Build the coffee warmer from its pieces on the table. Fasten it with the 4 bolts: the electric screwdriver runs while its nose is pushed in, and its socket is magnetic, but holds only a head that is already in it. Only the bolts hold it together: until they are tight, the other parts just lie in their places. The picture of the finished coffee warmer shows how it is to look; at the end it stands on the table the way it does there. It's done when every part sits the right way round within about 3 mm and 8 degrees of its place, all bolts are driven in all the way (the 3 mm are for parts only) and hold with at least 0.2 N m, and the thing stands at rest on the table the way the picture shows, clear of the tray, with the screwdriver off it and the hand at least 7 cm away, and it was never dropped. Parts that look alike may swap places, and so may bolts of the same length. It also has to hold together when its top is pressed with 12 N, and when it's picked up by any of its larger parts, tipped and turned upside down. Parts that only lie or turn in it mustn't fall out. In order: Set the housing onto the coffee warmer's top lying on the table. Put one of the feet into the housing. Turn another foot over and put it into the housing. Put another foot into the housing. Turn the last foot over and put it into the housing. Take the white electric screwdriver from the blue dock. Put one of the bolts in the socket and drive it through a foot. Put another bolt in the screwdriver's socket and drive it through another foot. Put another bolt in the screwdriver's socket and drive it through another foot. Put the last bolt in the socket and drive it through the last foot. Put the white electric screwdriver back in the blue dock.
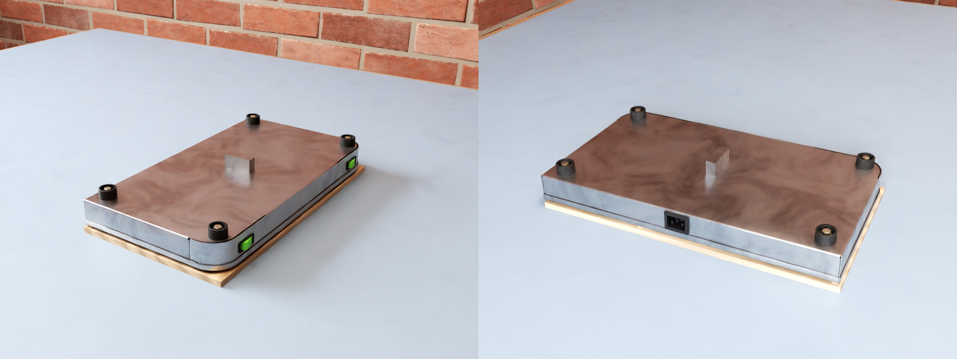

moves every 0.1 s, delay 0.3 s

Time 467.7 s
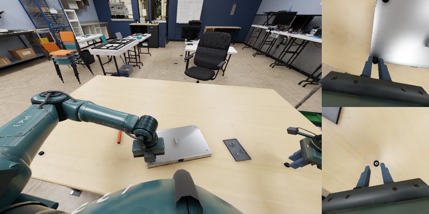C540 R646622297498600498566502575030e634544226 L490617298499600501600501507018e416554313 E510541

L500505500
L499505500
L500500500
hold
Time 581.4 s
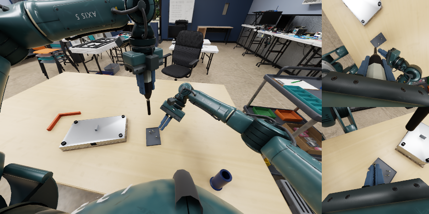C540 R501601331437563454428476566003e578569291 L495548330498600500574501567033e423506309 E510541

R515480503474524517500 L517509500
R506485501481518513500 L505510501
R495493498490509507500 L499506501
R490498496
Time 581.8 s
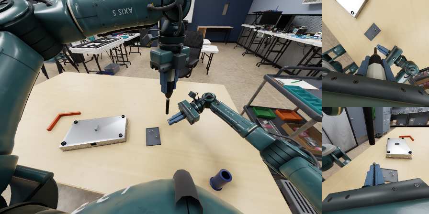C540 R510593332409524467465496594003e591579279 L510549329498600501580501560033e436506312 E510541

R492500497 L499500500500501500500
R497501499
L500499500500500500500
hold
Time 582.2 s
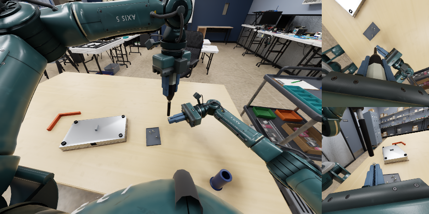C540 R508591331405515473473502596003e592583276 L510551329498600501581501559033e436507312 E510541

hold
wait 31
L501502500
L501504500
L501506500
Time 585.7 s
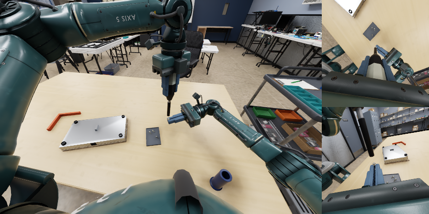C540 R508591331405515473473502596003e592583276 L510551329498600501580501559033e436507312 E510541

L500505500
L500505500
L500505500
R500499500 L500505500
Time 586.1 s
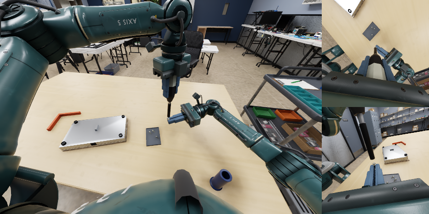C540 R508591331405515473473502596003e592583276 L510554329498600501580501559033e436508313 E510541

L500505500
L500504500e500499499
L500504500
L500504500
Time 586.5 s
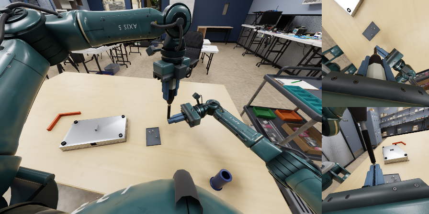C540 R508591331405515473473502596003e592583276 L510556330498600501580501559033e435509313 E510541

R500498500500500501500 L500505500
R499498500499500504500 L501507500
R499498500498500507500 L501507500
R499497500498500509500 L500508500
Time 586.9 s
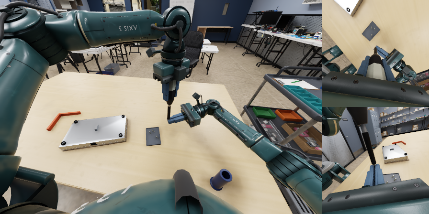C540 R508591331405516473473503596003e592583276 L510557330498600501580501559033e435509313 E510541

R498497500498500509507 L500507500
R498496500498500509500 L500506500
R499497499498500507500
hold
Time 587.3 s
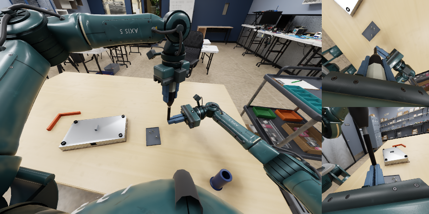C540 R508591331404506473473502596003e590585275 L510559330498600501580501560033e436509313 E510541

hold
hold
hold
hold
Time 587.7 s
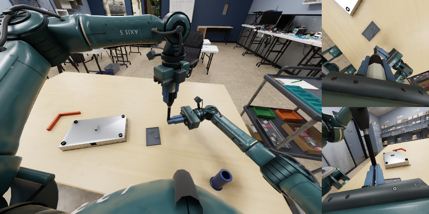C540 R508591331404500473473502596004e589587274 L510559330498600501580501560033e435509313 E510541

R500497500
hold
hold
hold
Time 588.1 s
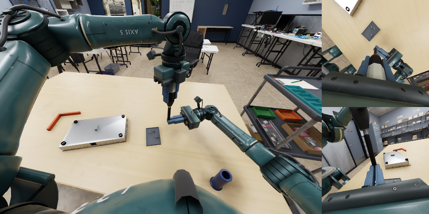C540 R508591331404501473473503596004e589587274 L510559330499600500580501560033e435509313 E510541

hold
hold
hold
hold
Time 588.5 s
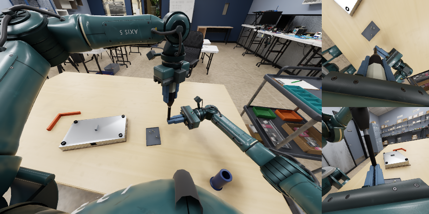C540 R508591331404501473473502596004e589587274 L510559330499600501580500560033e435509313 E510541

hold
R500498500
hold
hold
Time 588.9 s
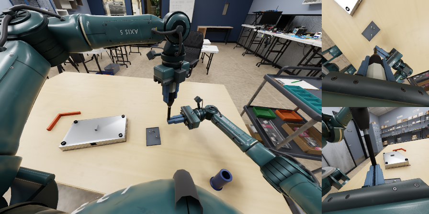C540 R508591331404501473473502596004e589587274 L510559330499600501580501560033e435509313 E510541

L500504499
hold
hold
hold
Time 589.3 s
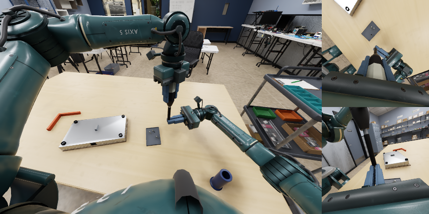C540 R508591331404500473473502596004e589587274 L510559330499600501580500560033e435509313 E510541

hold
hold
hold
hold
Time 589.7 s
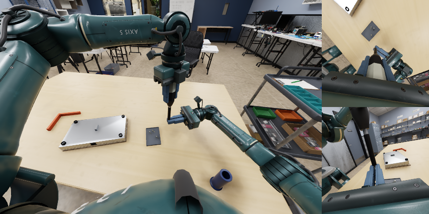C540 R508591331404501473473502596004e589587274 L510559330499600501580500560033e435509313 E510541

hold
hold
hold
hold
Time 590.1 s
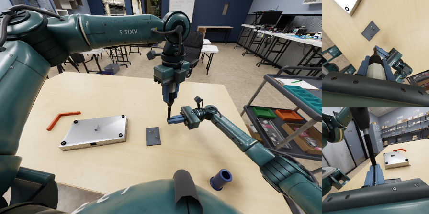C540 R508591331404501473473502596004e589587274 L510559330499600501580500560033e435509313 E510541

hold
hold
hold
hold
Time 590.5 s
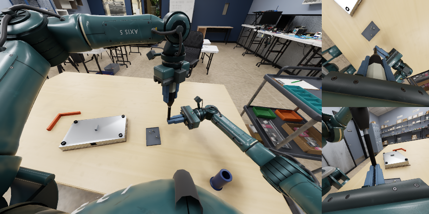C540 R508591331404501473473502596004e589587274 L510559330499600501580501560033e435509313 E510541

hold
hold
hold
hold
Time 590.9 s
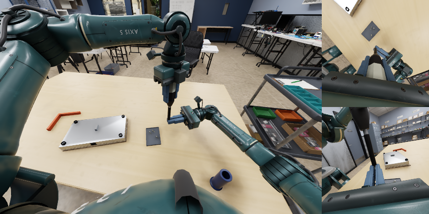C540 R508591331404501473473502596004e589587274 L510559330498600501580501560033e435509313 E510541

hold
hold
hold
hold
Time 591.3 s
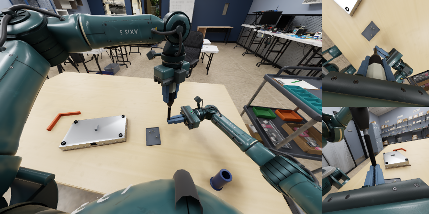C540 R508591331404501473473502596004e589587274 L510559330499600501580500560033e435509313 E510541

hold
hold
hold
R500498500500500501514
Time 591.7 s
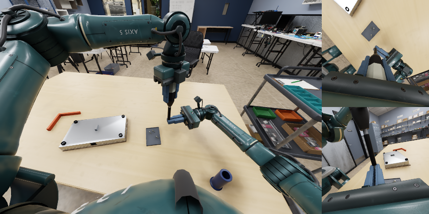C540 R508591331404500473473502596004e589587274 L510559330499600501580500560033e435509313 E510541

R500498500500500501509 L499501499
L499496499
L499494499
hold
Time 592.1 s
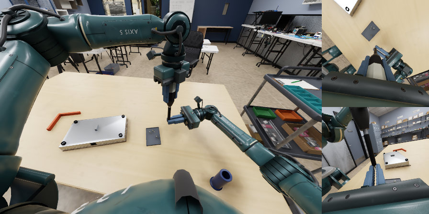C540 R508591331404500473473502596013e589587274 L510559330498600501580501560033e435509313 E510541

hold
L500498500
R503501500 L500494500
R508500502 L499488500
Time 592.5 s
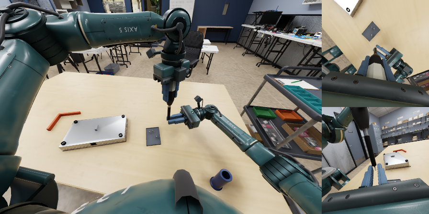C540 R508591331404500473473502596013e589587274 L510557330498600501580501559033e435509313 E510541

R512502505499501496500 L490489502500498500500
R513506508499503491500 L474494504500495500500
R504512509497507484500 L459501505500492500500
R492518508495511476503 L449505507500490500500
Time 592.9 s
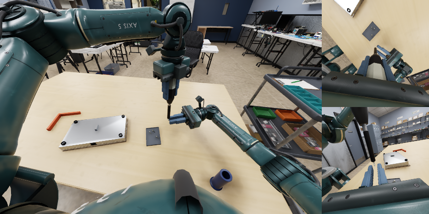C540 R511591333404503474474504596013e590586274 L507554330498600501579501561033e434508313 E510541

R484520507494513471500 L445507508500488500500
R483520507494514469497 L444509509500488500500
R484520507495514469500 L445509509499489500500
R485520506495514469500 L446509510499489501500e461510481
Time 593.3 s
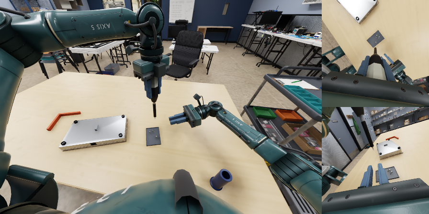C540 R508599336407535487493517598016e596580275 L486557334499600501569500572033e416510309 E510541

R486519505494513470500 L446509510500489501500
R486519505493514470497 L447510509500489500500
R487519505493514469500 L446510509500488500500
R487518506494514469500 L445510509500488501500
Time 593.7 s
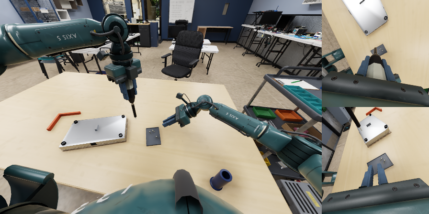C540 R502607339430572499521522595010e595568284 L463561338498600500556501583033e399516301 E510541

R488516506495514469500 L445509509500489501500
R488515504495514469500 L446509510500489500500
R490516503495513472500 L446508510500489500500e480510477
R491518503495511476500 L445508509500488500500
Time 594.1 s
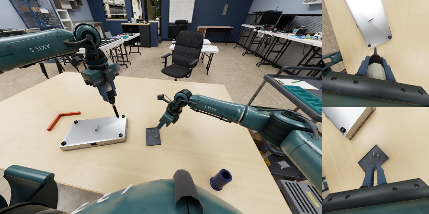C540 R498614340464593502545516588010e578555295 L443565342498600499543501590033e386522291 E510541

R494517502497508484500 L445508510500488501500
R497515500499503493500 L446509510500489501500
R500511500 L447509510500489500500
R500504500500500500500 L447508510501489500500
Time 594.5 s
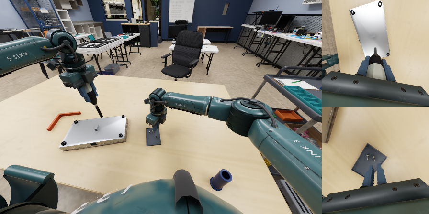C540 R494621341498600498562503578010e554552299 L417570347498600499525502597033e379527282 E510541

L446509509501488501500
L446508509500488501500
L450508509500489500500
L455509508500491500500e501499501
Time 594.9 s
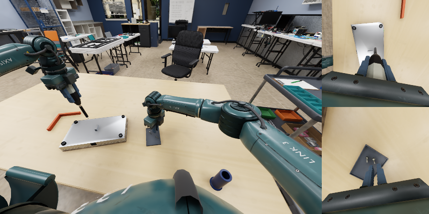C540 R494623341499600498562502578010e553553298 L396574351499600499511501599033e376531278 E510541

L469511505501494501500
L487511503
L498508502
L501503501500500500500
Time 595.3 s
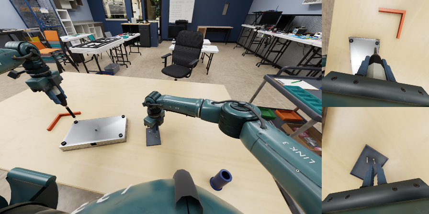C540 R494623341499600498562502578010e553553298 L378579354499600499498501600033e376532278 E510541

hold
hold
hold
hold
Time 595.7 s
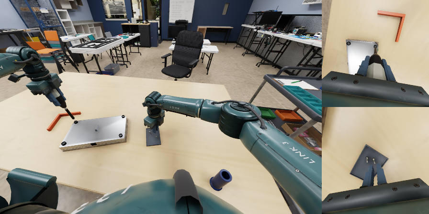C540 R494623341499600498562502578010e553553298 L377581354499600499497501600033e376532278 E510541

hold
hold
hold
hold
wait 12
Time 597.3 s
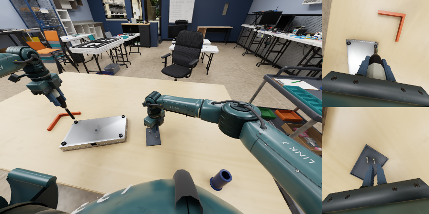C540 R494623341499600498562502578010e553553298 L377581354499600499497501600033e376532278 E510541

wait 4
L499500500
L498502500
L498504500
L499505499
L500504499
L500503500
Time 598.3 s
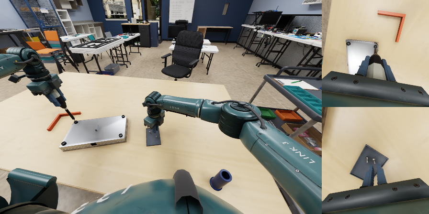C540 R494623341499600498562502578010e553553298 L376583354499600499497501600033e376533278 E510541

L500502500
L500501499
L500501499
L500502500
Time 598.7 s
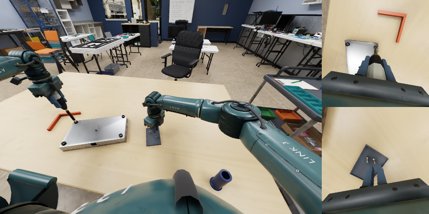C540 R494623341499600498562502578010e553553298 L376584354499600499497501600033e376533278 E510541

L501502500
L501501500
L500501500
L500502500
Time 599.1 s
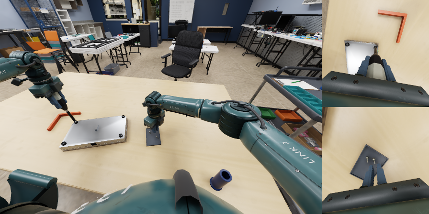C540 R494623341499600498562502578010e553553298 L376586354499600499497501600033e375533277 E510541

L500503500
L500503500
L500502500
L500499500
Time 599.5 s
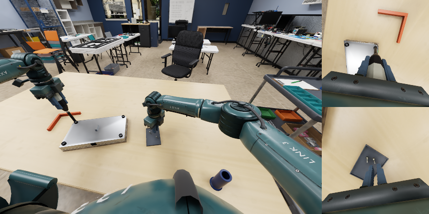C540 R494623341499600498562502578010e553553298 L376587354498600499497501600033e375534278 E510541

hold
hold
hold
hold
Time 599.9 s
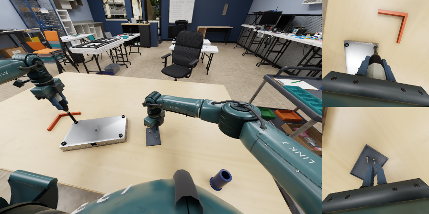C540 R494623341499600498562502578010e553553298 L376587354499600499497501600033e375534278 E510541

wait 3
L500502500
L500503500
L500505500
L500505500
L500505500
hold
L500505500
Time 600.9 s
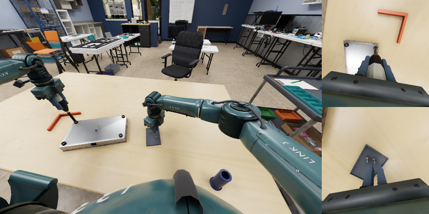C540 R494623342499600498562502578010e552553298 L376587354498600499497501600033e375534278 E510541

L500505500
L500505500
L500505500
L500506500
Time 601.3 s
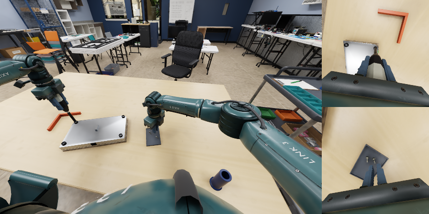C540 R494623342499600498562502578010e552553298 L376588354498600499497501600033e375534278 E510541

hold
hold
L500505500
L500506500
